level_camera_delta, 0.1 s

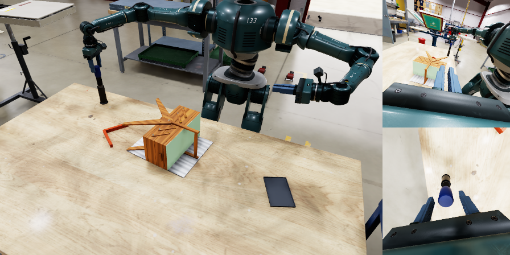R -511 636 1350, 1 100 0, -22 0 -97, 60. L 320 483 870, -90 13 42, 42 0 91, 9. Base. Camera 860, 1 61 79, 100 -1 0

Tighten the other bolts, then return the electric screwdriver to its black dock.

R500472501500500500500 L500500500500500500501
